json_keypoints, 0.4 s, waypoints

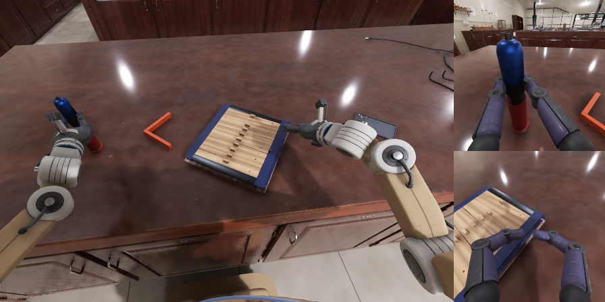R 556 -299 88, 82 12 -56, 7 -99 -12, 12, tips 0 -14 130, 0 14 130. L 632 360 146, 98 17 -10, 18 -98 3, 20, tips 0 -8 150, 0 -45 156. Base. Head -8 50. Camera 103 -11 545, 63 -9 -77, -14 -99 0
{"right": {"points": [457.8, -313.2, 155.1, 554.9, -283.0, 89.4, 557.0, -314.2, 85.7], "thumb": [0.0, -14.3, 130.1], "index": [0.0, 13.8, 130.3]}, "left": {"points": [514.8, 339.1, 158.9, 635.9, 339.9, 147.0, 628.9, 379.3, 145.7], "thumb": [0.0, -8.1, 150.3], "index": [0.0, -44.7, 156.5]}, "base": [0.0, 0.0, 0.000], "head": [-0.139, 0.874]}

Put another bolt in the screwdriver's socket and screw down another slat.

{"right": {"points": [501.8, -293.8, 173.3, 573.0, -288.6, 75.5, 560.9, -317.2, 70.3], "index": [0.0, 13.7, 130.4]}, "left": {"points": [514.9, 339.6, 158.8, 634.7, 347.7, 146.7, 630.3, 372.4, 145.9], "thumb": [2.0, -59.1, 105.3], "index": [-2.0, 26.0, 139.4]}}
